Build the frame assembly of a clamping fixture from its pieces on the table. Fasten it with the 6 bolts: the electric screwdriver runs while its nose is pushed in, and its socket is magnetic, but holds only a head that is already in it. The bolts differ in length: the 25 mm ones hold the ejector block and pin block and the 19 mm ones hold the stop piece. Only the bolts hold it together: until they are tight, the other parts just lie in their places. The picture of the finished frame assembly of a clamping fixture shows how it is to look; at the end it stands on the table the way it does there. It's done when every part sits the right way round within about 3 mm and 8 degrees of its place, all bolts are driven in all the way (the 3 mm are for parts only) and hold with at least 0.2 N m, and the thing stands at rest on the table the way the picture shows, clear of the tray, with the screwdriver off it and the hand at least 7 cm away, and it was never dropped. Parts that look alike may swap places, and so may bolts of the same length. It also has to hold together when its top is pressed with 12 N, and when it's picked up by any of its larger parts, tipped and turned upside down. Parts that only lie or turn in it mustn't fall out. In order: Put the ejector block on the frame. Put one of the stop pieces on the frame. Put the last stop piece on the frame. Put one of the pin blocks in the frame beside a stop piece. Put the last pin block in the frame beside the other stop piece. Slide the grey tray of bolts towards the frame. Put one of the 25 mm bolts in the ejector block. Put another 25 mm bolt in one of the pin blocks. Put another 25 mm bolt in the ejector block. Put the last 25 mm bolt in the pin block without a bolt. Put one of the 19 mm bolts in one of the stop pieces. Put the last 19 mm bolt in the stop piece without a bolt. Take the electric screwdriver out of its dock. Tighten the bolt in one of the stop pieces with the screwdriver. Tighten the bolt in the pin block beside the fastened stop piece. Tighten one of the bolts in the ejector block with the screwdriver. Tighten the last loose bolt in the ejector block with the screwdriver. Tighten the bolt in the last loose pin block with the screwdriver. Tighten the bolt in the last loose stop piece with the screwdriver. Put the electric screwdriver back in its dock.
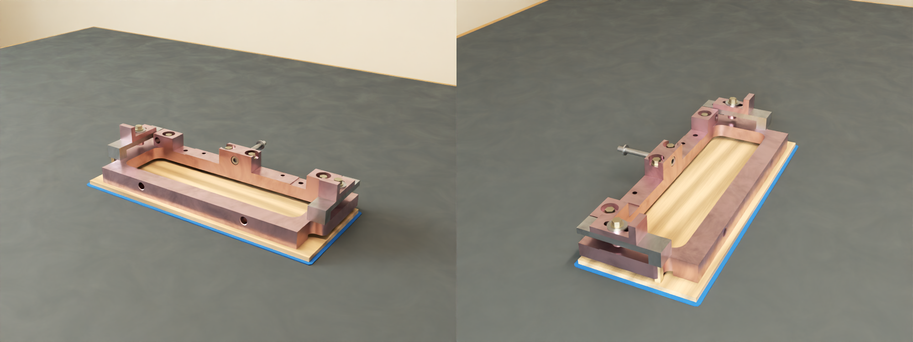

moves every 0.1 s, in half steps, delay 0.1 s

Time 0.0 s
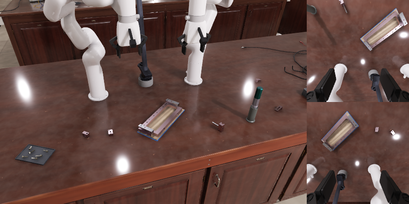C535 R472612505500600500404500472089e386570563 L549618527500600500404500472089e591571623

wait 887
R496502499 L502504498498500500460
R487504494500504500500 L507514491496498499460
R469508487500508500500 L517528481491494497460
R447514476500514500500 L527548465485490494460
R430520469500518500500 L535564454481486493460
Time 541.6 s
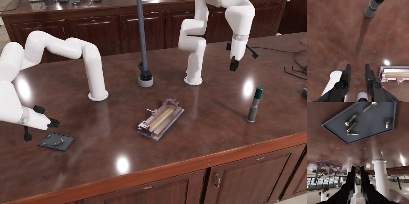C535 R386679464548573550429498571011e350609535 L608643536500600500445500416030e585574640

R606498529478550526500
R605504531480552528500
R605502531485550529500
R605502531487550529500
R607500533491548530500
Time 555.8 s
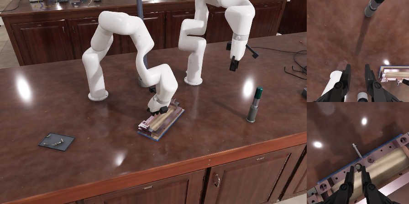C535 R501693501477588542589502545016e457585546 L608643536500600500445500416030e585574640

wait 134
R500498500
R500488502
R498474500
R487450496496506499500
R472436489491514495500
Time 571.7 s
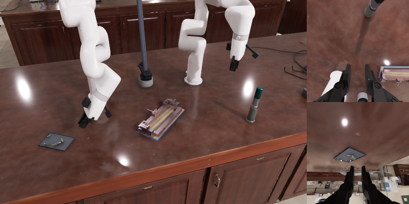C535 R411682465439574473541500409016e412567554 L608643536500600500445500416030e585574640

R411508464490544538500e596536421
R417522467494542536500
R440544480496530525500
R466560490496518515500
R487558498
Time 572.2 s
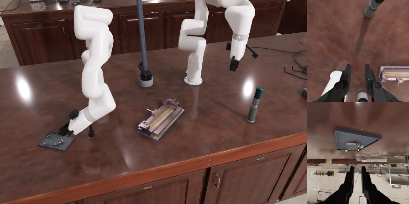C535 R391689458416553494507501400016e434576535 L608643536500600500445500416030e585574640

R500540498
R500520498
hold
R500500500500500500500
hold
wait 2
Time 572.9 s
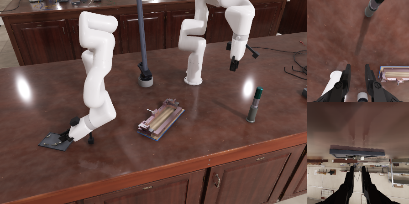C535 R390696457414552495506500400016e440583528 L608643536500600500445500416030e585574640

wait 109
R500504498
R500512498
R500518500
R502520500
R500518500
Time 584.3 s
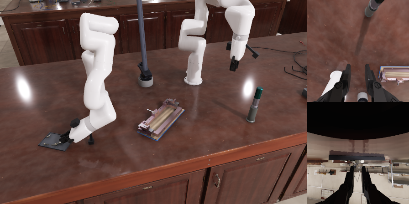C535 R390699457414552495506500400016e441584527 L608643536500600500445500416030e585574640

R500516500
R496510501
R492504499
R484500499
R480502499
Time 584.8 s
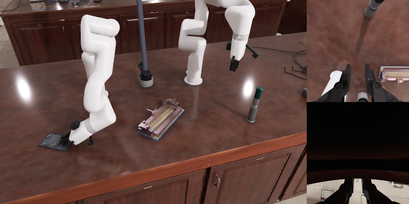C535 R389701457414552495506500400016e442586525 L608643536500600500445500416030e585574640

R478502500
R478502500
R484502499
R492502499
hold
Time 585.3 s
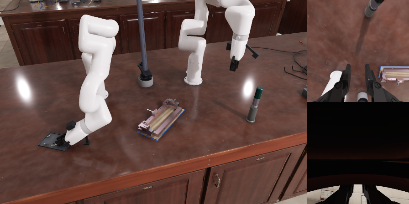C535 R385702457415552495506500400016e441586524 L608643536500600500445500416030e585574640

hold
R500500500500500500484
hold
hold
R500500500
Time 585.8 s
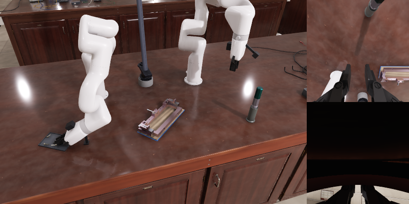C535 R384702457415552495506500400008e441586523 L608643536500600500445500416030e585574640

hold
hold
hold
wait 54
R500500500500500500515
hold
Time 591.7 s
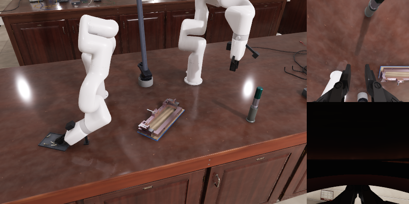C535 R384702457415552495506500400000e441586523 L608643536500600500445500416030e585574640

hold
hold
hold
hold
R500498500
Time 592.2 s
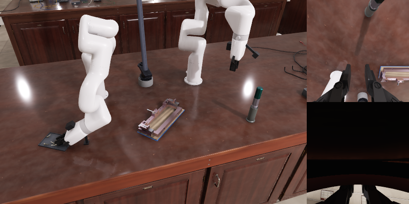C535 R384702457415552495506500400015e441586523 L608643536500600500445500416030e585574640

R500492500
R500482500
R498474500
R498476500
hold
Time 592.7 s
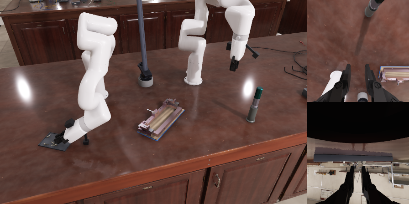C535 R384698457415552495506500400015e440584525 L608643536500600500445500416030e585574640

hold
hold
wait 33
R500492500
R502484500
R510470500
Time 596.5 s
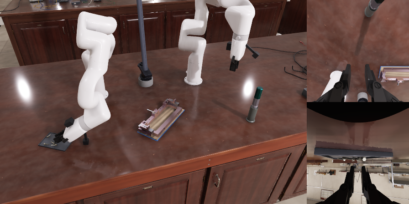C535 R384697457414552495506500400015e439583526 L608643536500600500445500416030e585574640

R520462501
R528482499500502500500
R529518501
R523534502
R508526499
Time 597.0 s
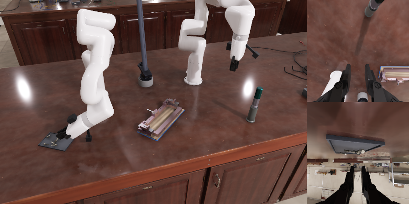C535 R389693457415552496505500400015e439581529 L608643536500600500445500416030e585574640

R502516500
hold
hold
hold
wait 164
R500496500
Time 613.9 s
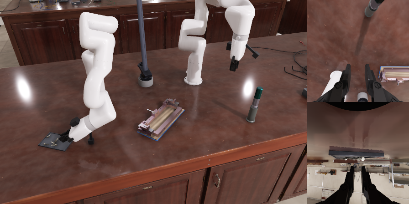C535 R391697457414552496505500400015e441583527 L608643536500600500445500416030e585574640

R500488500
R495476497498502500500
R489462494496508499500
R476462492492514499500
R465478486486520500500
